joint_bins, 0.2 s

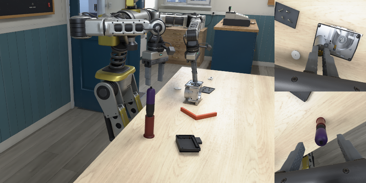R joints 65 97 -61 115 94 -92 -140, 318 -444 1014, 0 0 -100, -35 -94 0, 70. L joints 89 22 -100 108 -101 94 80, 397 89 937, 11 25 -96, -8 -96 -26, 11. Torso joints 441. Base. Camera 615 -1488 1338, -31 89 -33, 94 34 3

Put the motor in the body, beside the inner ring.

128 128 128 128 128 128 128 161 126 137 132 129 130 121 121 0 128 128 128 128
